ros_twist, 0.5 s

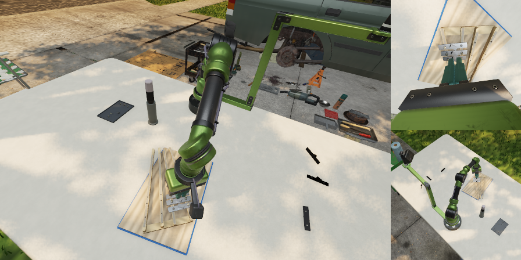R 514 160 84, -3 -17 -99, 78 -62 8, 6. Camera 721 275 562, -66 -29 -69, -47 88 8

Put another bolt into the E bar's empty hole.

twist: {linear: {x: 0.047, y: -0.005, z: -0.025}, angular: {x: 0.16, y: 0.01, z: -1.04}}
gripper: {position: 0.000}
